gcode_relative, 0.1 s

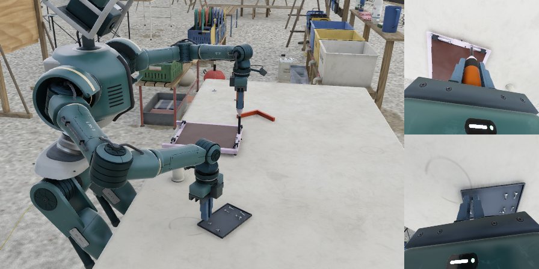R 445 -210 33, 0 0 -100, 42 91 1, 8. L 488 338 188, 0 0 -100, 5 -100 0, 30. Base. Camera 602 -1196 738, -16 90 -41, 98 17 1

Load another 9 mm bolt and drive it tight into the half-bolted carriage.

T1 G91 G1 X0.4 Y0.4 Z-4.4 A0.0 B0.0 C-0.2 S9.2
T2 G91 G1 X0.0 Y0.0 Z0.0 A0.0 B0.0 C0.0 S0.0
